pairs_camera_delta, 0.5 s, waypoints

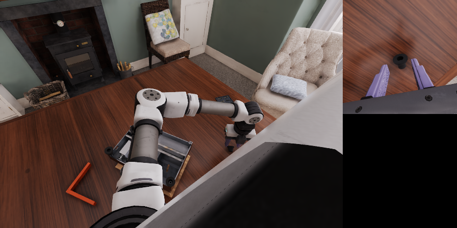R 285 140 740, 0 65 76, 100 7 -6, 44. Base. Head -35 48. Camera 695, 0 -67 -74

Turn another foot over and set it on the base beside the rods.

position x=+3 y=-10 z=+17 rotation rx=-27.3 ry=-1.8 rz=+1.6 | base forward=+0 left=+0 turn_left=+0.0
